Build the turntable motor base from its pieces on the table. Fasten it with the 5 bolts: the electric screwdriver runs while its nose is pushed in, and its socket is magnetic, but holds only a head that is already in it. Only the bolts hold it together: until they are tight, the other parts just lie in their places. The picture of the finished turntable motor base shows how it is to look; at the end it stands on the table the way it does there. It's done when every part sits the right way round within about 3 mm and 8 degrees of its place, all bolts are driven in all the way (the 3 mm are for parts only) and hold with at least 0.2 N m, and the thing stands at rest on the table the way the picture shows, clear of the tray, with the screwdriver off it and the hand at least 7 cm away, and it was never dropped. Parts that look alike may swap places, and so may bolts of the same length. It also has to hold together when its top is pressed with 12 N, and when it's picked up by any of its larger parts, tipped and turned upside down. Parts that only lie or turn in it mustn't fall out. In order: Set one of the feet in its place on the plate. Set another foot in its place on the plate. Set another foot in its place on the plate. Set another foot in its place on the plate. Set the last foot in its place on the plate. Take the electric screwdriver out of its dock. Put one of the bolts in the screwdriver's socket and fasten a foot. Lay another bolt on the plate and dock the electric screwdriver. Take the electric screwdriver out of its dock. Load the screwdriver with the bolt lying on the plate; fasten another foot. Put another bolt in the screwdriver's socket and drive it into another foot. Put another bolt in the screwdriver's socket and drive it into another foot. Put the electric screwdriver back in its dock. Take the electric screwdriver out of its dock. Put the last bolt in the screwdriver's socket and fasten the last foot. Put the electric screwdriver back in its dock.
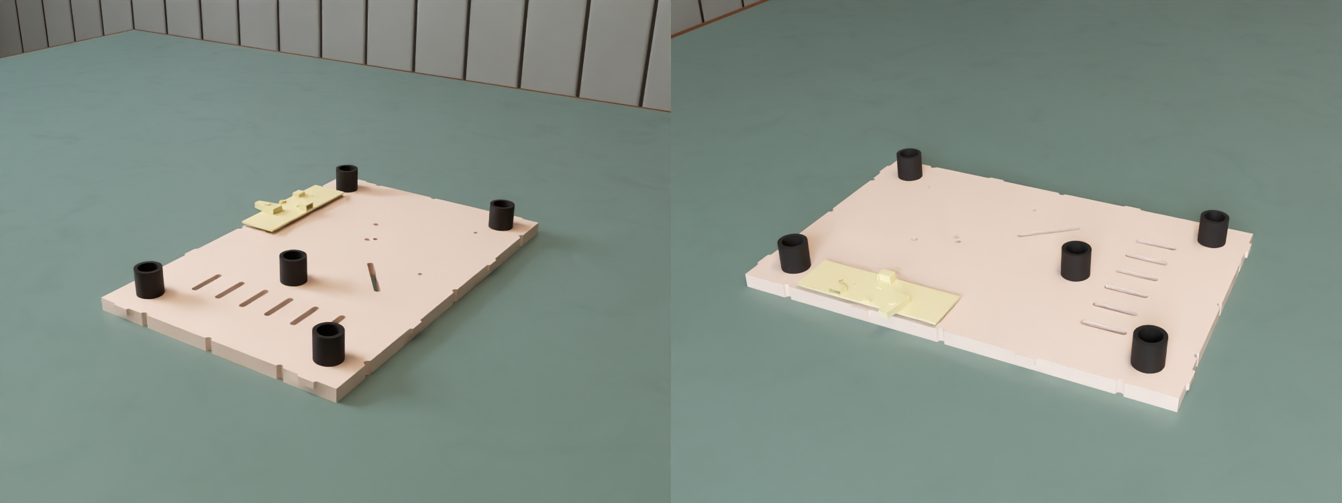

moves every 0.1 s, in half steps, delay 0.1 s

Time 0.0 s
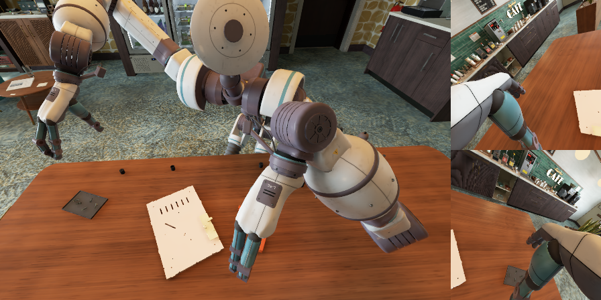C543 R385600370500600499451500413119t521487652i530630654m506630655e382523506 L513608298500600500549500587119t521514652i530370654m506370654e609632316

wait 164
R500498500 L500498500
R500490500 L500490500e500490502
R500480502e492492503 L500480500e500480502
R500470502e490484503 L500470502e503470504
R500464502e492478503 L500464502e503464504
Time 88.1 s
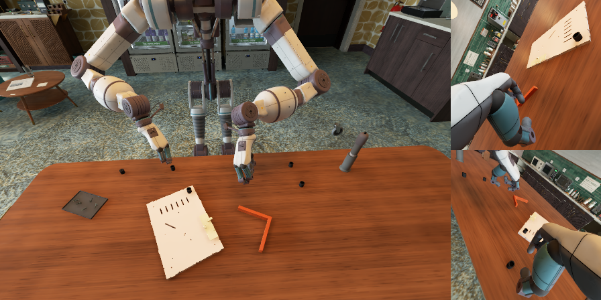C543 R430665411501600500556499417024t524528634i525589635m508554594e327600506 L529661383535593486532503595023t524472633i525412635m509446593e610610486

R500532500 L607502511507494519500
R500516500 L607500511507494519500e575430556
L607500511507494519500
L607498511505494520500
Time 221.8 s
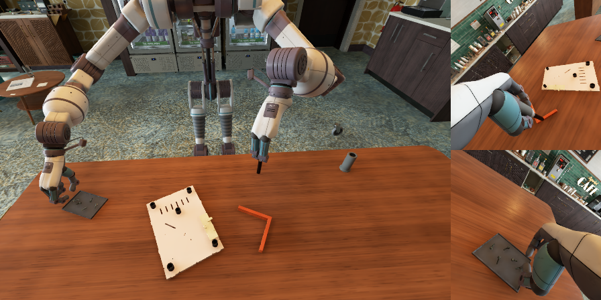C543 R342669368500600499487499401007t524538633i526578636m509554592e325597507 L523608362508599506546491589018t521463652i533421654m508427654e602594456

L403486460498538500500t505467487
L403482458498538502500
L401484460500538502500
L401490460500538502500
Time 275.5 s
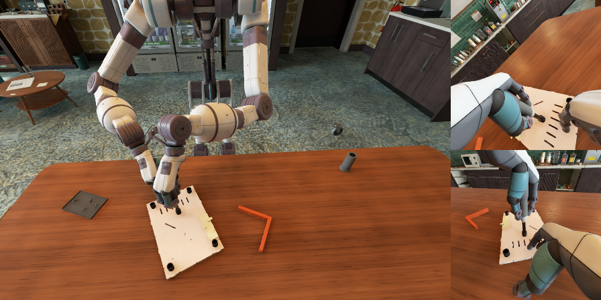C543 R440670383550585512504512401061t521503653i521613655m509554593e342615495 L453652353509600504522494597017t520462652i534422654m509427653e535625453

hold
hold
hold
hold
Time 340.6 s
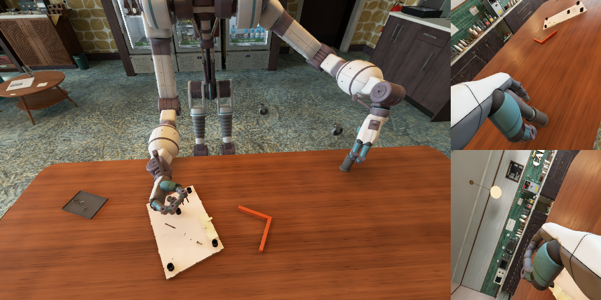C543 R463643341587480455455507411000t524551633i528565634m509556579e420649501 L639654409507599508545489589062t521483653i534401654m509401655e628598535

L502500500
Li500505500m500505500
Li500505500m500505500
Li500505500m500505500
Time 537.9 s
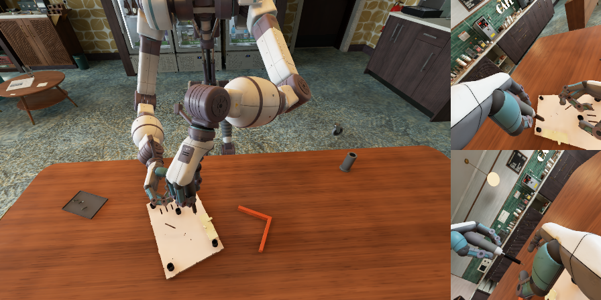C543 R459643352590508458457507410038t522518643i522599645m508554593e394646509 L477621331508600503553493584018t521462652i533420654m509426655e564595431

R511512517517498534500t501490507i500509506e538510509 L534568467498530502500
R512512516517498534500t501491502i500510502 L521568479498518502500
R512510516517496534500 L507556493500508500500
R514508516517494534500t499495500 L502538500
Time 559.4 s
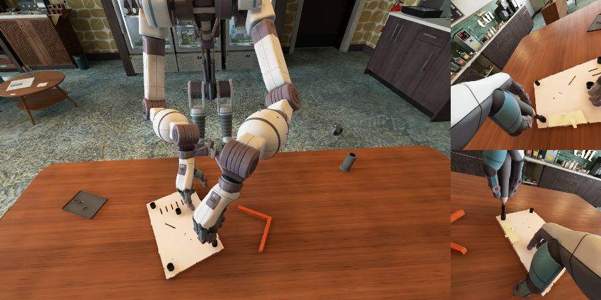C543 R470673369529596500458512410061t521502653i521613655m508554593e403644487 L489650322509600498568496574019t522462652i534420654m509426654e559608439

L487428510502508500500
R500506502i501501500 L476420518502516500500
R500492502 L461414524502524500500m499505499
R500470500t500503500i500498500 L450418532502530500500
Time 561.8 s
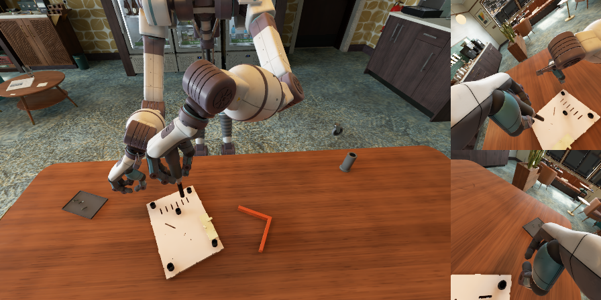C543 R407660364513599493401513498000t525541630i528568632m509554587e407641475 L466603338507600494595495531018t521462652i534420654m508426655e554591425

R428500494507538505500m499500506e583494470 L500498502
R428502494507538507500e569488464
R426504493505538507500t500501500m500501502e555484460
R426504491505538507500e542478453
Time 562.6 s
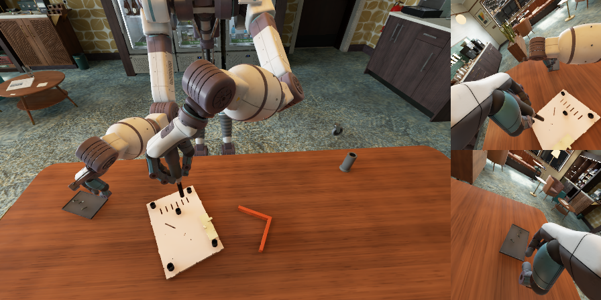C543 R378661362506600496412507547005t524540633i527576635m509554593e426634459 L466603338507600494595495531018t521462652i534420654m508426655e554591425

R426504493505536507500e498460444
R434512493505532507500
R455532496503522506500
R475546498503512504500
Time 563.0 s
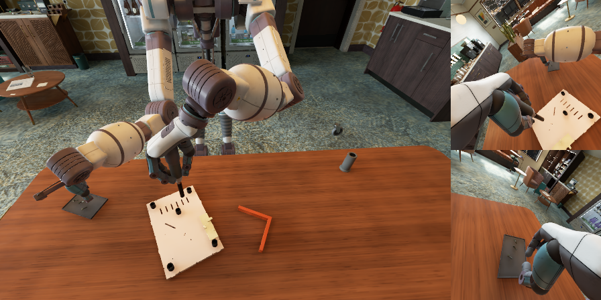C543 R364662361502600499426502567005t524540633i527576635m509554593e425627448 L466603338507600494595495531018t521462652i534420654m508426655e554591425

R492542499
R496526501
hold
hold
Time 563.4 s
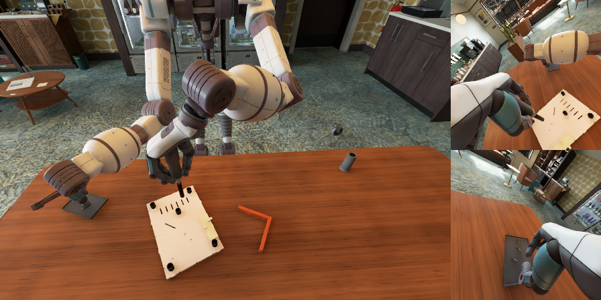C543 R361670361501600501430500571005t524540633i527576635m509554593e423626447 L466603338507600494595495531018t521462652i534420654m508426655e554591425

hold
hold
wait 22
Lm501505498
hold
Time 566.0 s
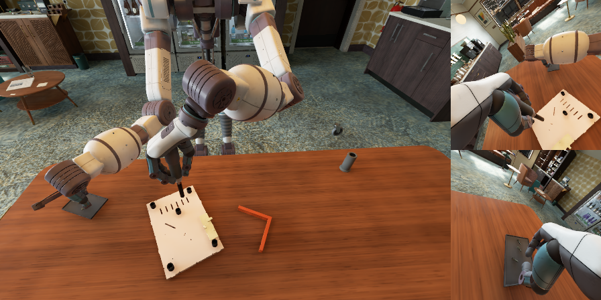C543 R361670361501600500429500571005t524540633i527576635m509554593e423626447 L466603338507600494595495531018t521462652i534420654m508426655e554591425

hold
hold
hold
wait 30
R496508501498498500500
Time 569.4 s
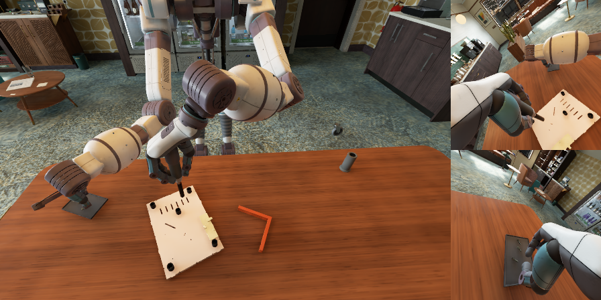C543 R361670361501600500429500571005t524540633i527576635m509554593e423626447 L466603338507600494595495531018t521462652i534420654m509426655e554591425

R488520502498494500500 Lt506468487
R482532501500490500500
R478538499500490500500
R480536501498492500500
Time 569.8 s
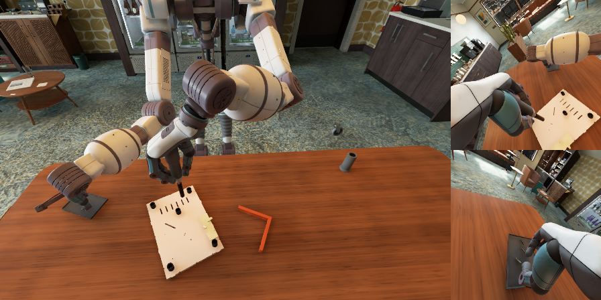C543 R358675361501600500426501568005t524540633i527576635m509554593e422627449 L466603338507600494595495531018t522462652i534420654m509426655e554592425

R486532502498494502500
R496524501
R500518500
R500512500
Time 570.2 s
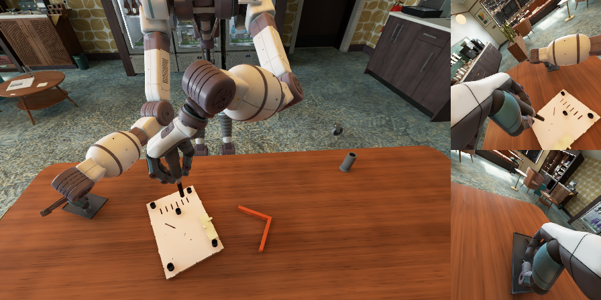C543 R356681361500600500424500565005t524540633i527576635m509554593e421628450 L466603338507600494595495531018t522462652i534420654m509426655e554591425

hold
hold
hold
Ri499500501
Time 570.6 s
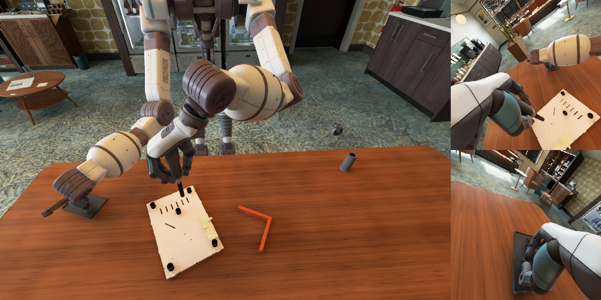C543 R356682361500600499424500565005t524540633i526576635m509554593e420628450 L466603338507600494595495531018t522462652i534420654m509426655e554591425

hold
hold
R500506502
R500506502500500498500
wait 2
R500504500
R500502500t500501500i500499500
hold
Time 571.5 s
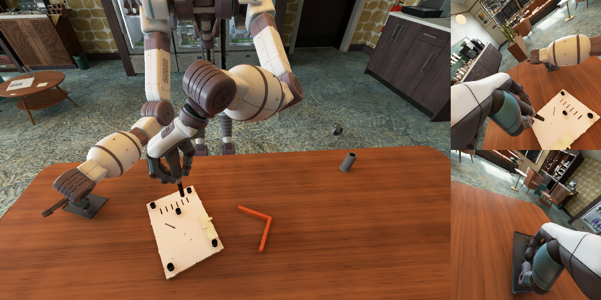C543 R356682361500600500424500565004t524540633i526576635m509554593e420628450 L466603338507600494595495531018t522462652i534420654m509426655e554592425

Rt500503499i500497499m500500498
Rt501505498i501496498m500499496
Rt501505498i501495498
Rt500504499m500500496 Lm499506498
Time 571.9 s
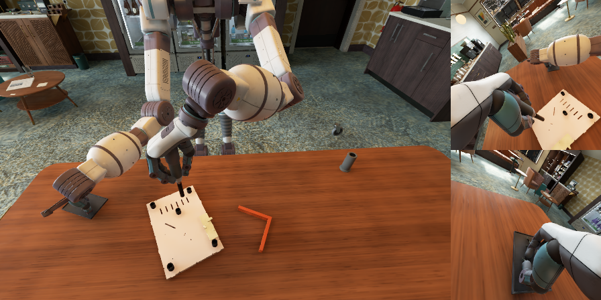C543 R356682361500600499424500565000t525544632i527572634m509554590e420628450 L466603338507600494595495531018t522462652i534420654m509426655e554591425

Rm500500496
Rt500502499i500498500m500500496
Rt500503499i500498500m500500496 Lm500505498
R500502500i500498500m500500496
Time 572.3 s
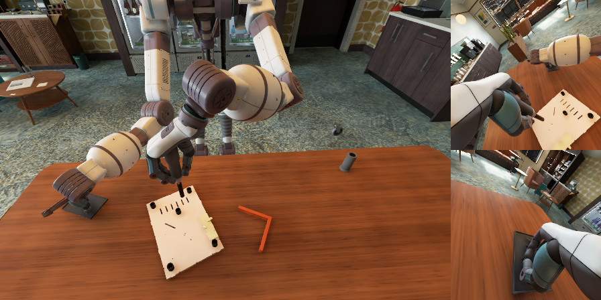C543 R356682361500600499424501565000t525548631i528568633m509554585e421628450 L466603338507600494595495531018t522462652i534420654m508426654e554591425

Rt500502500m500500496
Ri500498500 Lt505468487
Rt500502500m500501497
Rt500503499i500497499
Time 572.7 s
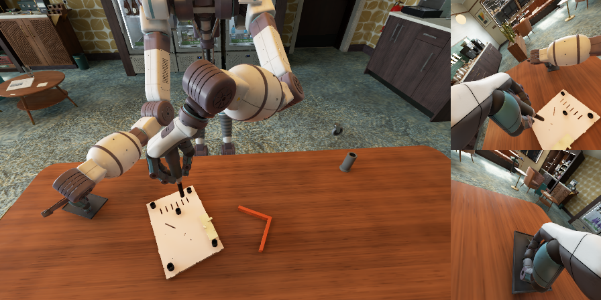C543 R356682361500600499424501565000t524548632i528568634m509554581e420628450 L466603338507600494595495531018t522462652i534420654m508426654e554591425

R500502500m500502498
Rt501504499
hold
hold
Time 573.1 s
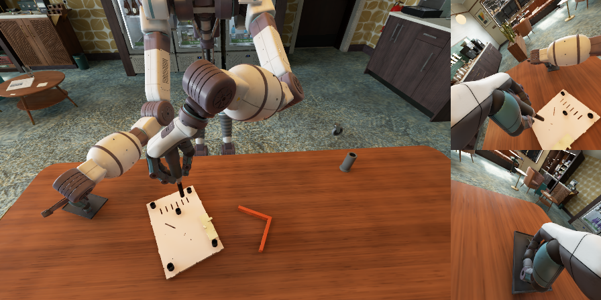C543 R356682361500600499424501565000t524548632i528568634m509556579e420628450 L466603338507600494595495531018t522462652i534420654m508426654e554591425

Ri501496499
hold
hold
R500504500
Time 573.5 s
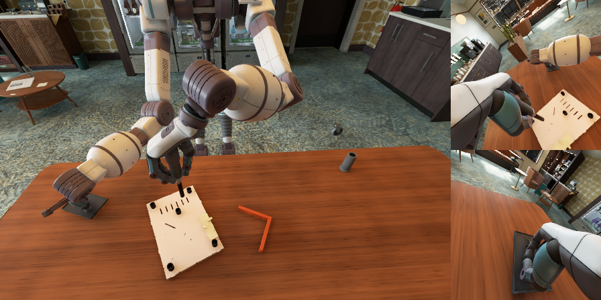C543 R356682361500600499424501565000t524548632i528568634m509556579e420628450 L466603338507600494595495531018t522462652i534420654m508426654e554591425

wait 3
Lt504468487
Re532492487
R500502500t501505498
R502496500
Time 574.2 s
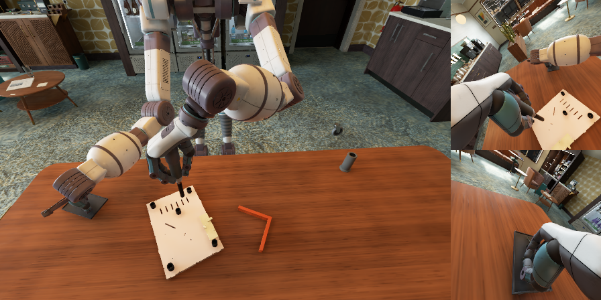C543 R356682361500600499424501565000t524548632i528567634m509556579e422628450 L466603338507600494595495531018t521462652i534420654m508426655e554592425

R500490502
R498484500
R498484500i500496498
Lt506468487
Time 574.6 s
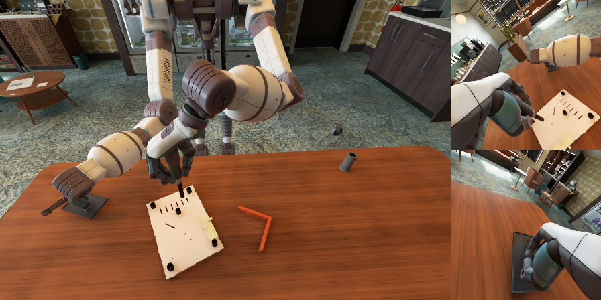C543 R356680361501600499424501565000t525550632i528567634m509556579e425627449 L466603338507600494595495531018t521462652i534420654m508426655e554592425

hold
hold
R500500500
hold
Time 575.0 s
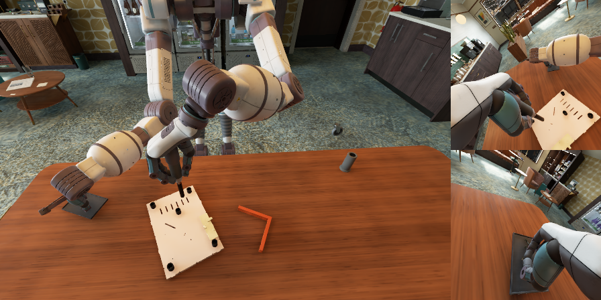C543 R356679361500600499424501565000t525550632i528567634m509556579e425627449 L466603338507600494595495531018t521462652i534420654m508426655e554592425

hold
hold
hold
hold
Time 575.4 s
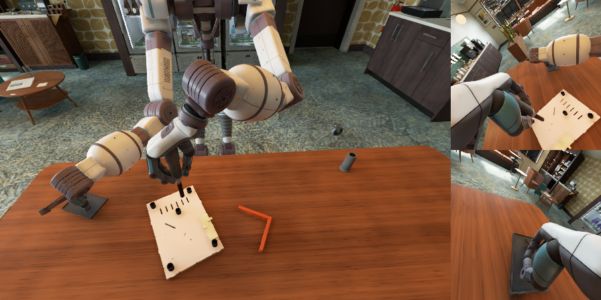C543 R356679361500600499424501565000t525550632i528567634m509556579e425627449 L466603338507600494595495531018t521462652i534420654m508426655e554592425

hold
hold
hold
hold
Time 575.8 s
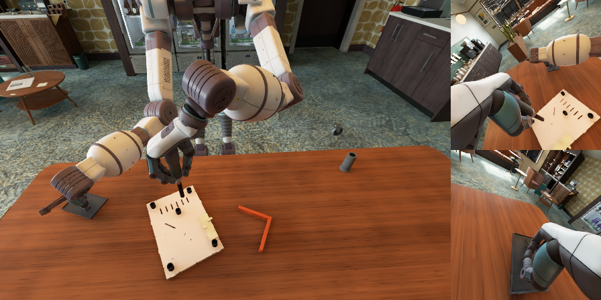C543 R356679361500600499424501565000t525550632i528567634m509556579e425627449 L466603338507600494595495531018t521462652i534420654m508426655e554592425

hold
hold
hold
Lt507468487
hold
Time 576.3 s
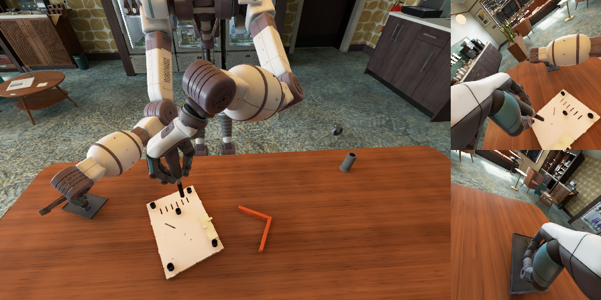C543 R356679361500600499424501565000t525550632i528566634m509556579e425627449 L466603338507600494595495531018t521462652i534420654m508426655e554592425

hold
hold
Lt505468487
hold
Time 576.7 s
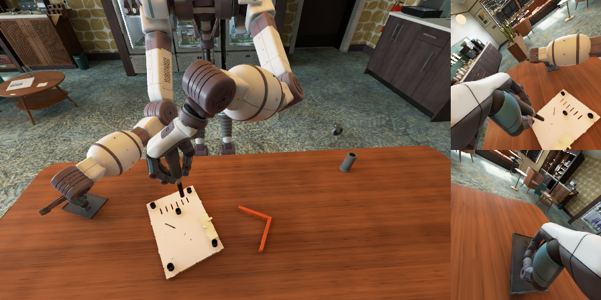C543 R356679361500600499424501565000t525550632i528566634m509556579e425627449 L466603338507600494595495531018t522462652i534420654m508426654e554592425

hold
R500492500t501506497i501495498
R500476500t501507497i501494497
R502452500
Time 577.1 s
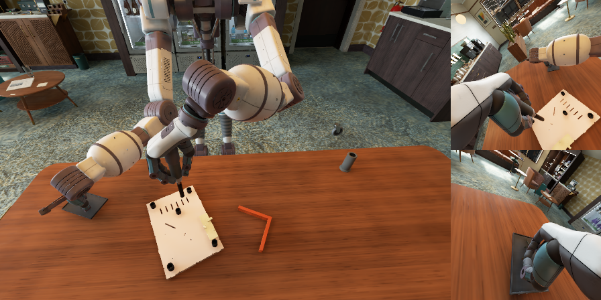C543 R356679361500600499424501565000t525550632i528566634m509556579e425627449 L466603338507600494595495531018t522462652i534420654m508426654e554592425

R506428501498498498500i501494497
R516424502492494497500e508508511
R535444501481486493500i501493497e500526538
R548470499474480490500t501508496e492540558
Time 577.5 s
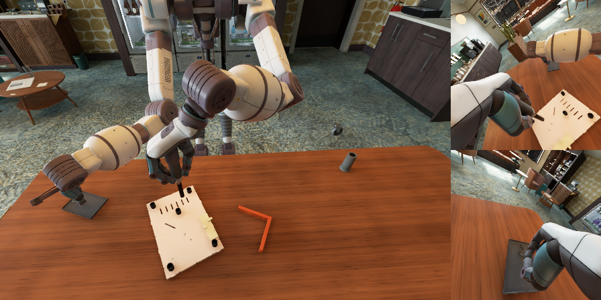C543 R357666361501600496423503564000t525551632i528566634m509556579e426627449 L466603338507600494595495531018t522462652i534420654m508426654e554591425

R552486496472478488500e493542564
R552492496470478486500e493538564
R554494494470478486500e499534563
R554494494470478486500e505530560
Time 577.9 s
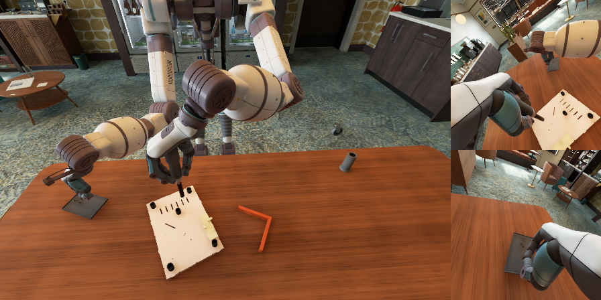C543 R367662359510597479415519550000t525550633i528566635m509556579e425635461 L466603338507600495595495531018t522462652i534420654m508426654e554592425

R554496494470478486500e499530561
R552496496470478486500e487530565
R552494496470478486500e478528568
R552496496470478486500e472526569
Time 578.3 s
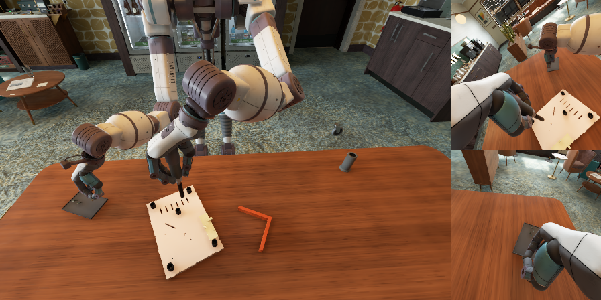C543 R379660357522590462411535531000t525551633i528565635m509556579e425641473 L466604338507600495595495531018t522462652i534420654m508426654e554592425

R552498496468478487500e468524569
R552498494468478487500t501509495e464522570
R552496494468478487500e457518567
R552496494470478486500e453514565
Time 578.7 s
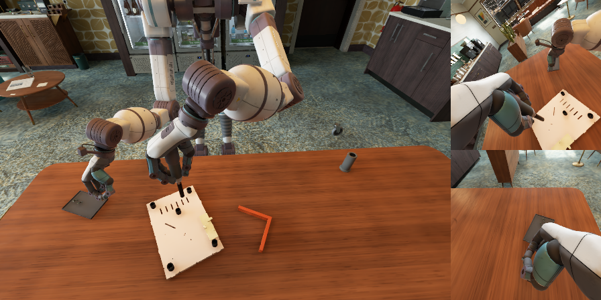C543 R391658355537576447412547506000t525551633i528565635m509556579e417647490 L466603338507600495595495531018t522462652i534420654m508426654e554592425

R550500495470478486500i501493496e447510564
R551498493467476485500e444506563
R551498493467476485500t501508496e440502559
R552498494468478487500e437498554
